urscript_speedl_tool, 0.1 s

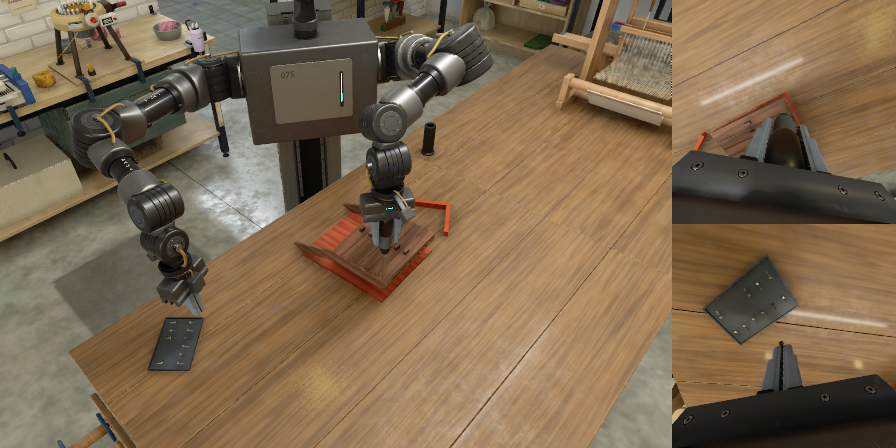R -341 906 743, 12 99 -3, 38 -2 92, 2. L 91 794 848, 1 100 0, -98 1 -17, 35. Base. Camera 1008, -2 66 75, 100 3 0

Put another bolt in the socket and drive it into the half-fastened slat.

speedl(in_tool([-0.148, 0.109, 0.014, 0.08, -0.41, -1.50]), a=5) # right
rq_move(255) # right
speedl(in_tool([0.000, 0.000, 0.000, 0.00, 0.00, 0.00]), a=5) # left
rq_move(198) # left
set_base([0.000, 0.000, 0.00])
